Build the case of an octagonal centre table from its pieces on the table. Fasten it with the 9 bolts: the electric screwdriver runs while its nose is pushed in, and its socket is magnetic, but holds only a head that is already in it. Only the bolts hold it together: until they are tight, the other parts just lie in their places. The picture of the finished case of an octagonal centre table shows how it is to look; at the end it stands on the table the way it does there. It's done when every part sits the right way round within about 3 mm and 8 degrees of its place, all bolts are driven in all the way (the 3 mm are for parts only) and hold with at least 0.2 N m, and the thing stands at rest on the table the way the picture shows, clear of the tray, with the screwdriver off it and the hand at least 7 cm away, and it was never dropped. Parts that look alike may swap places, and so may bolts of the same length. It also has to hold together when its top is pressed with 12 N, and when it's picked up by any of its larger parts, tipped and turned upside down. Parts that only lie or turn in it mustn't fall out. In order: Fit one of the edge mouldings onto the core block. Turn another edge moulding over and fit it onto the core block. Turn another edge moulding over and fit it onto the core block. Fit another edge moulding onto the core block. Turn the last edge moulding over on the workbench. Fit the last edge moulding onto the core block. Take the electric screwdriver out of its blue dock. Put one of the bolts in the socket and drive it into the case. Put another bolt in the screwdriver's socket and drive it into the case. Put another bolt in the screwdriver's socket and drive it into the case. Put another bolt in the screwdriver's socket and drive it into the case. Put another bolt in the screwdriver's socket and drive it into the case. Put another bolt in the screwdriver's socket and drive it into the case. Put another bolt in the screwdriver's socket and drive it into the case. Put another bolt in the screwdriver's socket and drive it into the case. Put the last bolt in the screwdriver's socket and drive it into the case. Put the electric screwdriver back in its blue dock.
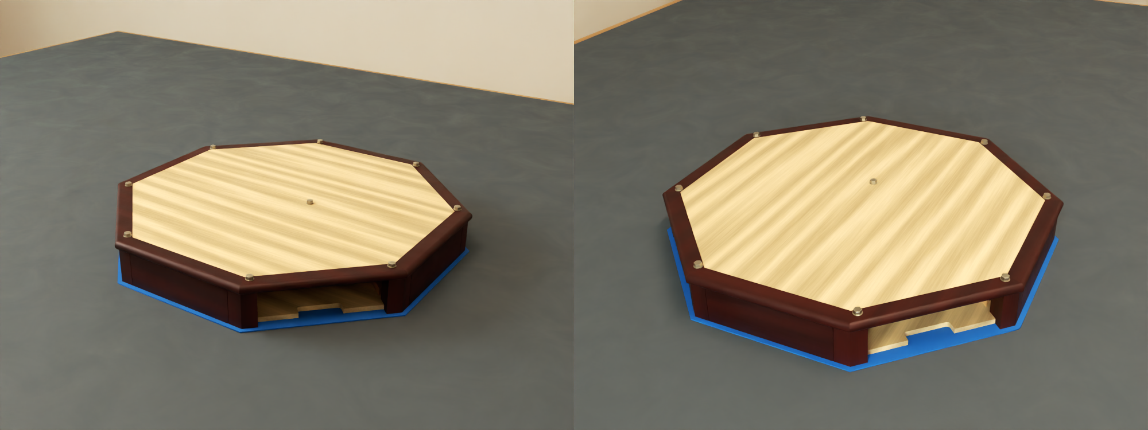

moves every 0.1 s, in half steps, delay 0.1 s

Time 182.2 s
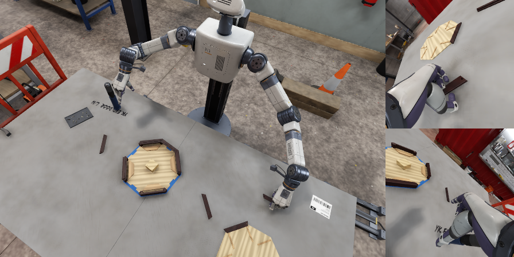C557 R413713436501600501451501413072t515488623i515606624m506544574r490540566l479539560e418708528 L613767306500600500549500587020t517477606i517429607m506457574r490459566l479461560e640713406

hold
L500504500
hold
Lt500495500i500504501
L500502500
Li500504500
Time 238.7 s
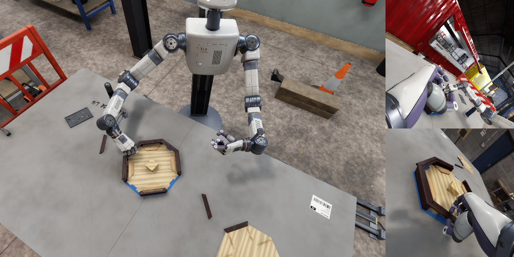C557 R423757370504599488580490441008t517530607i518562608m506545563r490543556l478542551e411716467 L529697363417501556555517582020t516477606i517428607m506456574r490460566l479461560e597722434

Rt500494500i499507499m500499504r500499503l500499503
Rt500497500m500498507r500497506l500498505
Ri500503500m500498507r500497507l501498506
Rt500501499m500500506r500499506l500499504
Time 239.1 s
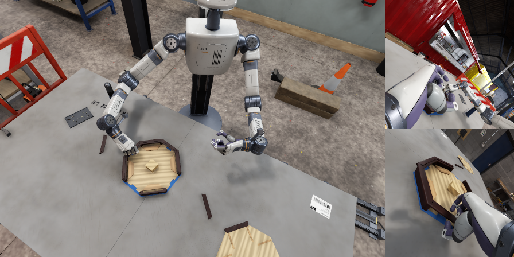C557 R423757370504599488580490441017t517524607i517568608m506543567r490542559l478541554e411716467 L529697363417501556555517582020t516477606i517428607m506456574r490460566l479461560e597722434

Rm500501504r500500504l500499503
Rm500501503
R502488501l500500502
R502470501m500500501r500500501
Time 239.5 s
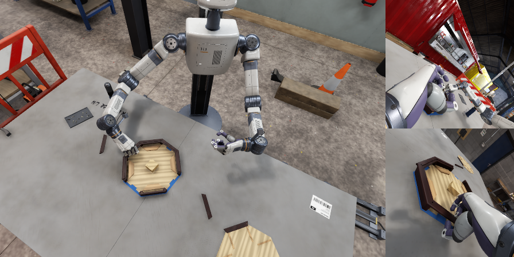C557 R423757370504599488580490441016t517525606i517569608m506544573r490540565l479539559e411716467 L529697363417501556555517582020t516477606i517428607m506456574r490460566l479461560e597722434

R500448500
R500434500
R500436500
R501448498
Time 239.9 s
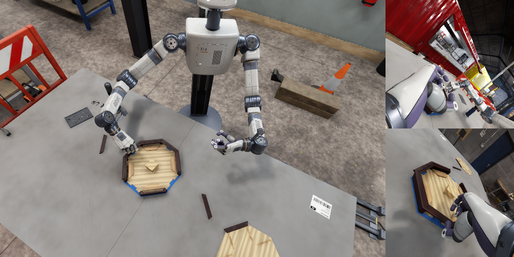C557 R423748370504599488580490441016t517525606i517569608m506544574r490540566l478539560e409714467 L529697363417501556555517582020t516477606i517428607m506456574r490460566l479461560e597722434

R501468498
hold
hold
hold
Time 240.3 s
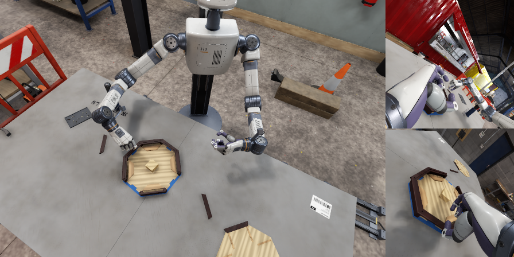C557 R423741370504599488580490441016t517525606i517569608m506544574r490540566l478539560e408711466 L529697363417501556555517582020t516477606i517428607m506456574r490460566l479461560e597722434

hold
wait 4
R500494500 L500494500
R500482500e497480501 L500482500e500482500
R500464500e497460501 L500464500e500462500
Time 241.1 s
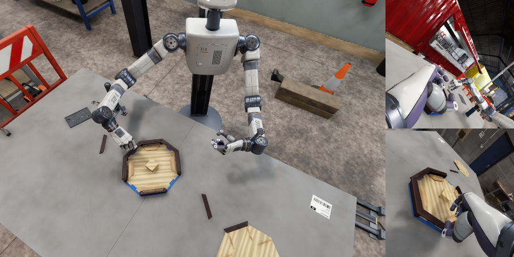C557 R423740370504599488580490441016t517525606i517569608m506544574r490540566l478539560e408711466 L529696363417501556555517582020t516477606i517428607m506456574r490460566l479461560e597722434

R499448502e500444500 L500450500e500446500
R499440502e500440500 L501442503e500440500
R500438500e502436501 L500438500e499436502
R500442500e503438499 L500440500e499436502
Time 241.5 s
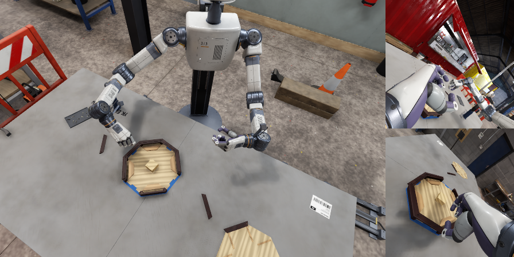C557 R423730370504599488580490441016t517525606i517569608m506544574r490540566l478539560e407702466 L529686363417501556555517582020t516477606i517428607m506456574r490460566l479461560e597713434

R500450500e504446501 L500450500e498442503
R500466500e507462500 L502466501e498456503
hold
hold
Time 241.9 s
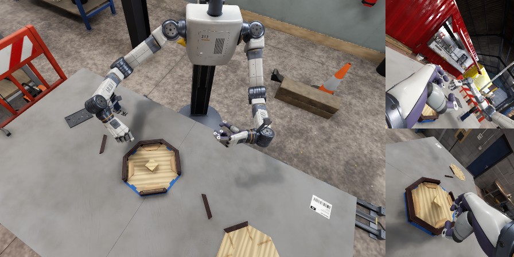C557 R423721370504599488580490441016t517525606i517569608m506544574r490540566l478539560e407692466 L529677363417501556555517582020t516477606i517428607m506456574r490460566l479461560e597703434

R500502500 L498502499
hold
hold
hold
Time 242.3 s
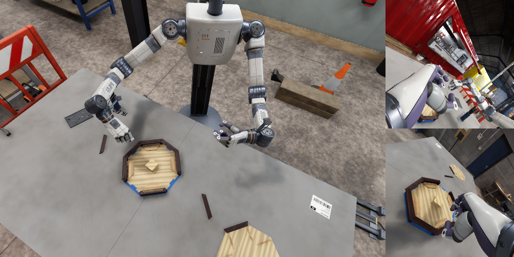C557 R423721370504599488580490441016t517525606i517569608m506544574r490540566l478539560e408691466 L529677363417501556555517582020t516477606i517428607m506456574r490460566l479461560e597702434

hold
hold
hold
hold
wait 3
